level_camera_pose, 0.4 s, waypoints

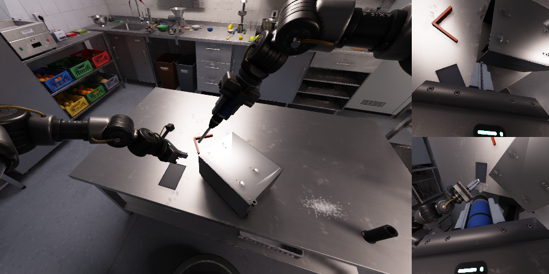R 50 320 406, -48 88 0, 88 48 0, 37. L -95 551 407, 55 77 32, 62 -12 -77, 2. Base. Camera 1523, 0 73 68, 100 0 0
R512580351452588500588548500037 L476638352555577532562488423002 B500500500

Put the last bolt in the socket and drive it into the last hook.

R512581351450587500587550500000 L484625351564568536536516408000
